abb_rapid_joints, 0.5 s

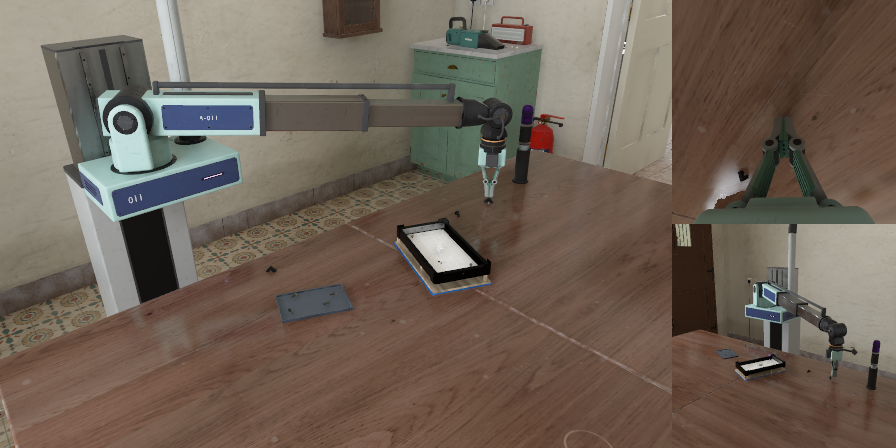R joints -60 85 237 231 0 -85 -67, 516 800 29, 0 1 -100, 80 60 0, 0. Torso joints 605. Base. Camera 1393 -404 658, -72 53 -44, 62 79 -5
MoveAbsJ [-59.7,85.1,236.7,231.0,0.3,-85.0,-67.4], vmax, fine, tool0;
g_MoveTo 0.0;
Set_torso [605.0];
Set_base [0.0,0.0,0.0];

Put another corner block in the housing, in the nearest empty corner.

MoveAbsJ [-59.0,85.0,234.2,228.6,0.2,-84.8,-68.0], vmax, fine, tool0;
g_MoveTo 36.0;
Set_base [0.0,0.2,0.0];
